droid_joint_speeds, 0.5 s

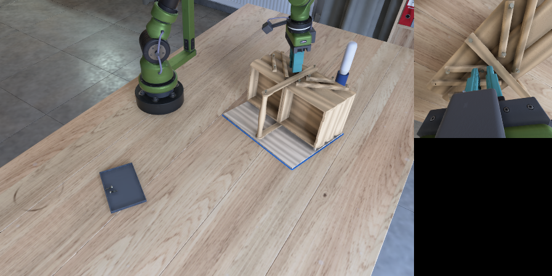R joints -52 21 -35 95 -5 74 -49, 401 186 953, 8 8 -99, 65 -76 0, 16. Camera 708 -728 1533, -41 59 -69, 82 57 1

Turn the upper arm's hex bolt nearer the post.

[0.04, 0.16, 0.02, -0.24, -0.15, 0.34, -0.08, 0.79]
